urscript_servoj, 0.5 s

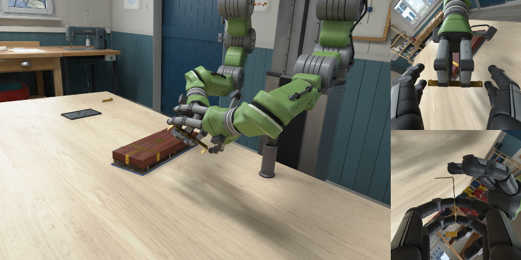R joints -25 -34 56 81 41 -49 -57, 518 96 143, 63 65 -42, -23 68 70, 0, tips 18 -8 130, 18 5 130, -18 6 130, -18 -7 130. L joints 16 -7 77 19 116 -138 1, 499 92 160, -8 -91 -40, -73 33 -60, 123, tips 19 70 147, 18 -69 147, -18 -69 147, -18 69 147. Torso joints 674. Base. Camera 1007 680 423, -62 -72 -32, -77 64 5
servoj([-0.4386, -0.6017, 0.9820, 1.4100, 0.7165, -0.8639, -0.9928]) # right
rq_move(255) # right
set_thumb([0.018, -0.008, 0.130]) # right
set_index([0.018, 0.005, 0.130]) # right
set_middle([-0.018, 0.006, 0.130]) # right
set_ring([-0.018, -0.007, 0.130]) # right
servoj([0.2719, -0.1242, 1.3391, 0.3261, 2.0317, -2.4088, 0.0204]) # left
rq_move(6) # left
set_thumb([0.019, 0.070, 0.147]) # left
set_index([0.018, -0.069, 0.147]) # left
set_middle([-0.018, -0.069, 0.147]) # left
set_ring([-0.018, 0.069, 0.147]) # left
set_torso([0.674])
set_base([0.000, 0.000, 0.0000])

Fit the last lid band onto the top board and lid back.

rq_move(254) # right
set_thumb([0.018, -0.005, 0.128]) # right
set_index([0.018, 0.001, 0.128]) # right
set_middle([-0.018, 0.000, 0.126]) # right
set_ring([-0.018, -0.001, 0.128]) # right
servoj([0.2652, -0.1282, 1.3343, 0.3338, 2.0237, -2.3954, 0.0128]) # left
rq_move(16) # left
set_thumb([0.019, 0.064, 0.146]) # left
set_index([0.018, -0.065, 0.146]) # left
set_middle([-0.018, -0.065, 0.147]) # left
set_ring([-0.018, 0.066, 0.147]) # left
set_base([0.000, 0.000, 0.0004])
